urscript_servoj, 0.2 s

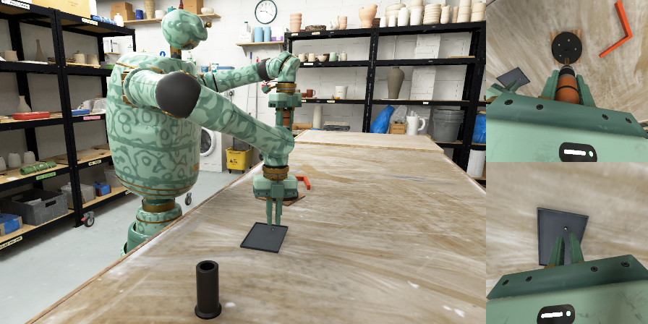R joints 101 54 -115 104 -118 77 -75, 473 -291 39, -1 0 -100, 97 26 -1, 11. L joints 115 12 -95 90 138 -107 66, 479 2 250, 0 0 -100, 71 71 0, 32. Torso joints 266. Base. Camera 535 -1092 385, -18 96 -23, 98 18 0
servoj([1.7547, 0.9410, -2.0158, 1.8203, -2.0619, 1.3476, -1.3130]) # right
rq_move(229) # right
servoj([2.0153, 0.2084, -1.6603, 1.5746, 2.4159, -1.8601, 1.1552]) # left
rq_move(181) # left
set_torso([0.266])
set_base([0.000, 0.000, 0.0000])

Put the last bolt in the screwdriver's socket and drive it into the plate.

servoj([1.7378, 0.9275, -2.0235, 1.8009, -2.0608, 1.3239, -1.3694]) # right
servoj([2.0168, 0.2088, -1.6598, 1.5746, 2.4182, -1.8611, 1.1554]) # left
rq_move(204) # left
